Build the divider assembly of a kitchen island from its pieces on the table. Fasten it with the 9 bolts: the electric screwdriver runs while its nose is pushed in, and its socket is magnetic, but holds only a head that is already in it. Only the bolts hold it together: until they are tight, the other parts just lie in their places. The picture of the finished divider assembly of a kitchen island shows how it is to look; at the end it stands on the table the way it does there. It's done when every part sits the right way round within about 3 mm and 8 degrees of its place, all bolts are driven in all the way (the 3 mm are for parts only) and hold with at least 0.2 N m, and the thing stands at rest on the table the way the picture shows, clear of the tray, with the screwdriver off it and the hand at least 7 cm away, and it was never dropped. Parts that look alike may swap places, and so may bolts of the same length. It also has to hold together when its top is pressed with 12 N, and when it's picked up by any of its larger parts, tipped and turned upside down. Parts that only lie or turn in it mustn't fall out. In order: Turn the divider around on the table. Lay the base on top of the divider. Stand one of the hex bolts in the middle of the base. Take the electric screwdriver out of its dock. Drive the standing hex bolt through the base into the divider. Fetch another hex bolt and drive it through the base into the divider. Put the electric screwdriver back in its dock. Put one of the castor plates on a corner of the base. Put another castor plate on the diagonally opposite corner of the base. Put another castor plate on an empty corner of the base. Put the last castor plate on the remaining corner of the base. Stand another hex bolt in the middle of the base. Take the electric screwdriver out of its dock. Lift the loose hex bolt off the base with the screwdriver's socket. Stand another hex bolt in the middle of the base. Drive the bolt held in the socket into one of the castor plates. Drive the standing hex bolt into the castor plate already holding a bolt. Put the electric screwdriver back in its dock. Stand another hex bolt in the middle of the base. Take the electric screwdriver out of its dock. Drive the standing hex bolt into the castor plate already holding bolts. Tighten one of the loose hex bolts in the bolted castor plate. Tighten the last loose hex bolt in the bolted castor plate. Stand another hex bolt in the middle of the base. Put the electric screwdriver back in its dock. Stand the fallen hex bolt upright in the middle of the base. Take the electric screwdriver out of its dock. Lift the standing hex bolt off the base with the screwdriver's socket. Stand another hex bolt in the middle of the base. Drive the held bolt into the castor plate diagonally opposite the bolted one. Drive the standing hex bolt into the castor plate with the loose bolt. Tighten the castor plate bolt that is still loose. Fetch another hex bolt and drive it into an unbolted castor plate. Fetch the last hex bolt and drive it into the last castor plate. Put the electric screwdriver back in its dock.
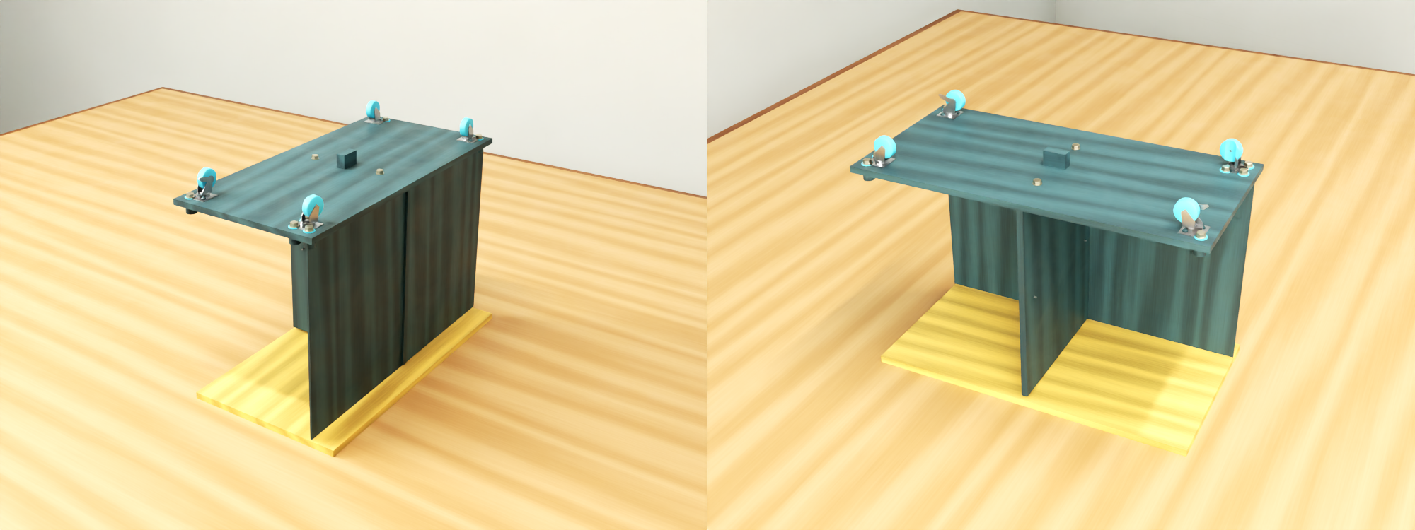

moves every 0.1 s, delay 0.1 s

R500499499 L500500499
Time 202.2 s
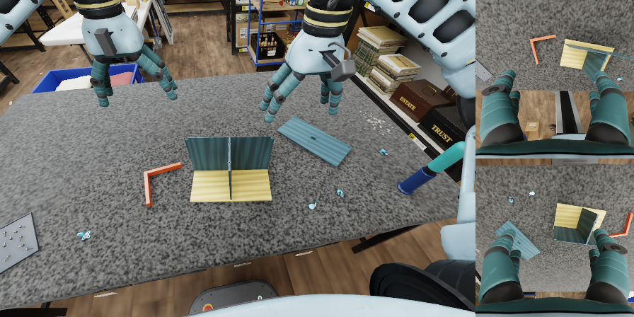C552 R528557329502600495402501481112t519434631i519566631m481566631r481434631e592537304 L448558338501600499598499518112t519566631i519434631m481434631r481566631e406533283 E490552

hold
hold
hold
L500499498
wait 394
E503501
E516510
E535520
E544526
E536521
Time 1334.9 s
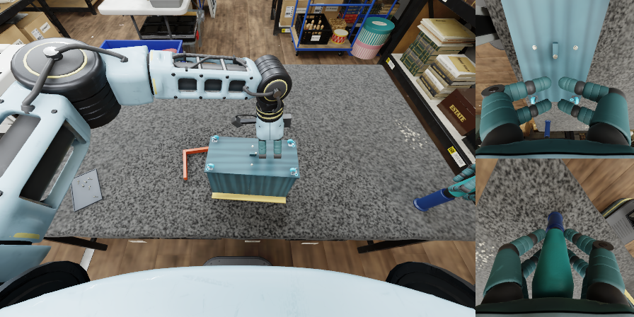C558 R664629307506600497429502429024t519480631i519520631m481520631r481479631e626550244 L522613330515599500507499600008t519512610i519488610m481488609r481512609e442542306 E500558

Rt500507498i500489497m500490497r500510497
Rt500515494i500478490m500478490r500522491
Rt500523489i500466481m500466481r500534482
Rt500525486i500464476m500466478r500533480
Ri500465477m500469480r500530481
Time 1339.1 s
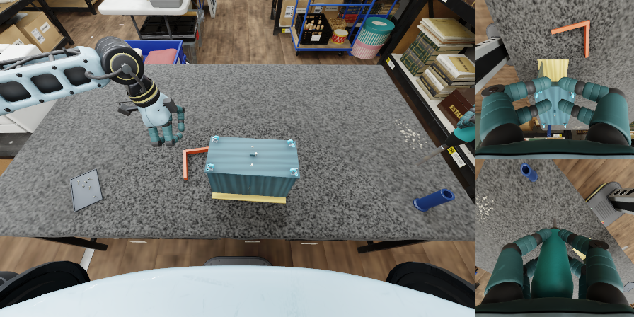C558 R614570315506600498429503430008t521488628i519513629m481508628r481489628e626546245 L457606334522598499507499600008t519512610i519488610m481488609r481512609e388542283 E500558

R439501510
R439502510e492503534
R439502509
R440502508m500472480
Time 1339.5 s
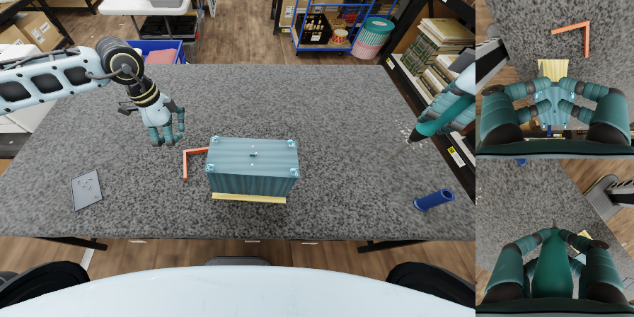C558 R595570318506600497429503430008t521488628i519513629m481508628r481489628e624547255 L457606334522598499507499600008t519512610i519488610m481488609r481512609e388542283 E500558

R440502508e485502540
R440501508e483497539 Le501503500
R440501508e481492539
R440501508e479486537
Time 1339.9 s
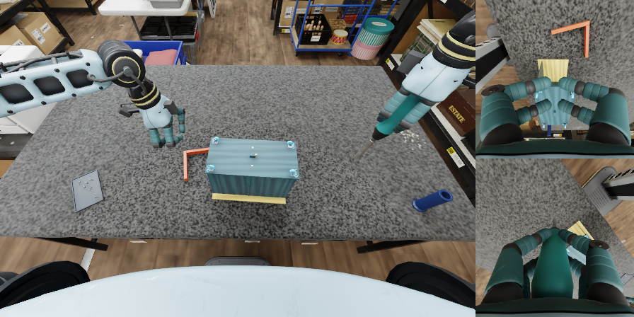C558 R577573321506600497429502429008t521488628i519513629m481508628r481489628e620549266 L457607334522598499507499600008t519512610i519488610m481488609r481512609e388542283 E500558

R440500508e476482537
R440501508e473481536
R440501508e470481536
R440500509 L499499499
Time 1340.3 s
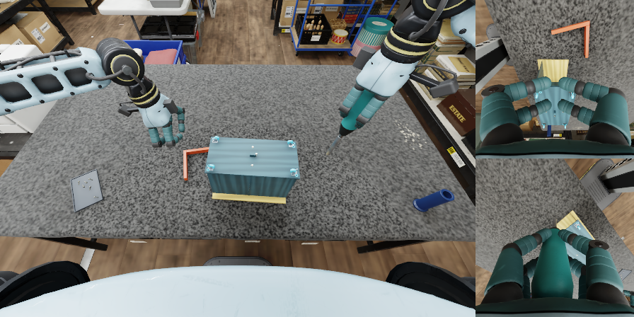C558 R558572324506600497429502429008t521488628i519513629m481508628r481489628e614543278 L457606334521598499507499600008t519512610i519488610m481488609r481512609e388541283 E500558

R440500509500500501500
R440501509
R440502509
R441502509
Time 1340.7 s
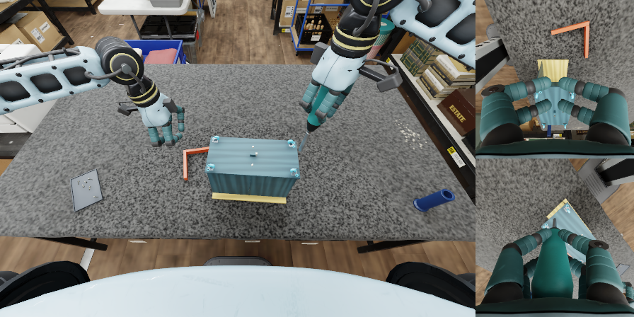C558 R540573327506600497429502429008t521488628i519513629m481508628r481489628e603539289 L457606334522598499507499600008t519512610i519488610m481488609r481512609e388541283 E500558

R447502508
R456501506
R471500504
hold
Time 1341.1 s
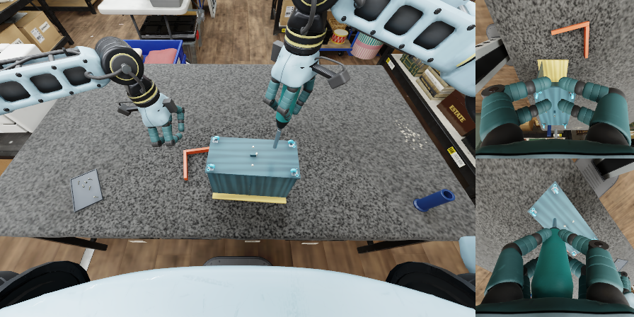C558 R523574330506600497429502429008t521488628i519513629m481508628r481489628e590538298 L457606334522598499507499600008t519512610i519488610m481488609r481512609e389541282 E500558

hold
hold
hold
R500499498
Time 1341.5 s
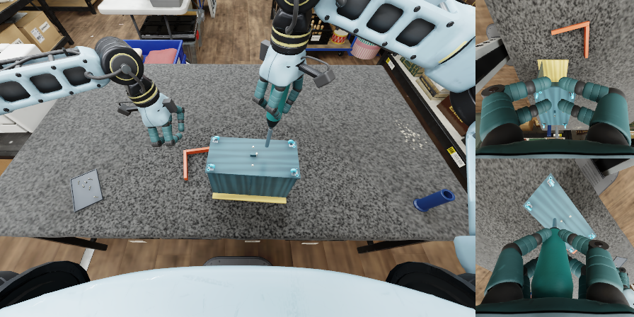C558 R519574331505600497429502429008t521488628i519513629m481508628r481489628e586538299 L457606334522598499507499600008t519512610i519488610m481488609r481512609e389541283 E500558

hold
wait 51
R498501499
R493506500
R489509500
